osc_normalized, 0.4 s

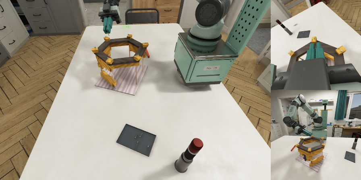R 488 -45 302, 14 88 -45, 96 -23 -15, 6. Camera 395 648 584, -4 -70 -72, -100 7 -1

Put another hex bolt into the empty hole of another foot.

[0.069, -0.540, -0.086, 0.247, -0.297, -0.108, 1.00]
